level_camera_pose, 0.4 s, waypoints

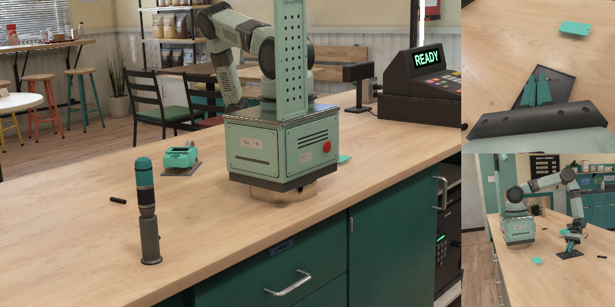R 181 518 2027, 80 59 -7, -9 0 -100, 6. Camera 552, -1 26 97, 100 5 0
R545630757580559493491500400006

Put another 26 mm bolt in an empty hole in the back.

R534620755568572488497486401000
